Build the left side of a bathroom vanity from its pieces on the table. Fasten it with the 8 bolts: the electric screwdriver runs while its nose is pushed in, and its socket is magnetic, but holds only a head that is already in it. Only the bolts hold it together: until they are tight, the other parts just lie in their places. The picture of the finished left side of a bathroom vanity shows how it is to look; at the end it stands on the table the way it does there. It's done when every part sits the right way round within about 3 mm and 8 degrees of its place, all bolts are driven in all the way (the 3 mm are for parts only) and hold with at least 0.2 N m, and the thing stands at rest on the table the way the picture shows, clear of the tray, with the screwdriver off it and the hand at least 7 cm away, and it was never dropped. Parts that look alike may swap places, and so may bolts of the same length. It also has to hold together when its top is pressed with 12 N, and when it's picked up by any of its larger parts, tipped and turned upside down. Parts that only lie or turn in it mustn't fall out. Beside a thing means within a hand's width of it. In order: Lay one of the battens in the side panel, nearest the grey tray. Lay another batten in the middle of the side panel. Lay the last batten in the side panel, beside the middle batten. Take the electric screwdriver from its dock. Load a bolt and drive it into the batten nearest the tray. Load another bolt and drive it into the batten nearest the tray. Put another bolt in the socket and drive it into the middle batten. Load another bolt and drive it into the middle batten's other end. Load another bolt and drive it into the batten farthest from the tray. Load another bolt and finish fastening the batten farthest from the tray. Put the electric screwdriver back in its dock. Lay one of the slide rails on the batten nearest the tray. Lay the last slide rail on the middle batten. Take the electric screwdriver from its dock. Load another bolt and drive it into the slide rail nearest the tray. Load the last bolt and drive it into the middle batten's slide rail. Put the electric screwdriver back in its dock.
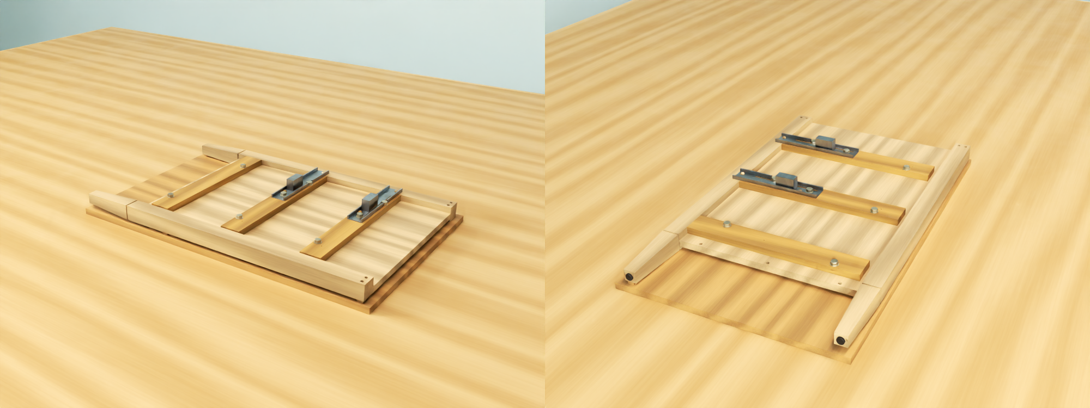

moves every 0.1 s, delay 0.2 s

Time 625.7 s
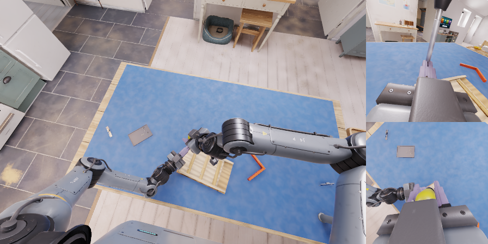C568 R506649290463586536570501571036e606578259 L510689288569506572572500431002e409636251

hold
L498499498
L494500493
L487500486
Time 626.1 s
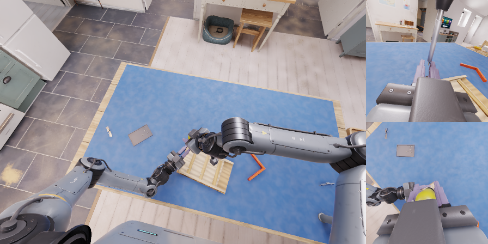C568 R506650290463586535570501571036e605577259 L510689288569506572572500431014e409636251

L479501478e481500483
R502501498 L475500478501500502500e473498478
R507504496 L474499483503501507500
R516510494 L476495493505502514500
